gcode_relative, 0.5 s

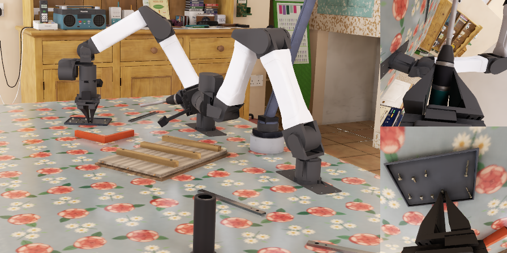R 402 -499 15, 0 0 -100, -92 40 0, 8. L 188 -217 128, -19 -98 3, 32 -3 95, 34. Camera 938 1542 473, -40 -89 -22, -92 40 2

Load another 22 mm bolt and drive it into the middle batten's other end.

T1 G91 G1 X0.8 Y0.1 Z0.0 A-0.1 B-0.1 C0.0 S0.6
T2 G91 G1 X0.0 Y0.0 Z0.0 A0.0 B0.0 C0.0 S24.4
